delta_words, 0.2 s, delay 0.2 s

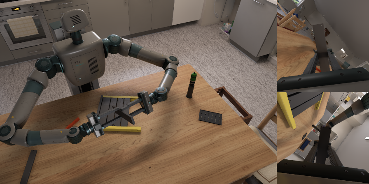R -129 896 725, 83 0 55, -27 -87 41, 43. L -92 876 707, -83 0 -56, -28 -87 41, 43. Base. Camera 1114, -1 71 71, 100 2 0

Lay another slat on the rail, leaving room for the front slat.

R right 0 tipaway 0 open 23 L right 0 close 10 B500500500
